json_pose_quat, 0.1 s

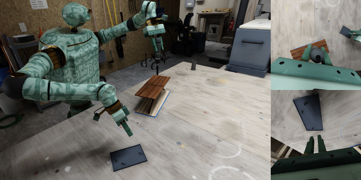R 564 -371 104, 44 -3 -90, -56 77 -30, 14. L 617 9 371, 31 -26 -92, -63 -77 1, 31. Base. Camera 782 -847 601, -30 82 -48, 95 31 -6
{"right": {"position": [0.564, -0.371, 0.104], "rotation": [0.209, -0.328, 0.917, -0.090], "gripper": 0.014}, "left": {"position": [0.617, 0.009, 0.371], "rotation": [0.072, 0.921, -0.329, 0.193], "gripper": 0.031}, "base": [0.000, 0.000, 0.000]}

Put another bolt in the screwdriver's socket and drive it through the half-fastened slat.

{"right": {"position": [0.564, -0.406, 0.085], "rotation": [0.168, -0.199, 0.964, -0.056]}, "left": {"position": [0.617, 0.009, 0.372], "gripper": 0.000}}
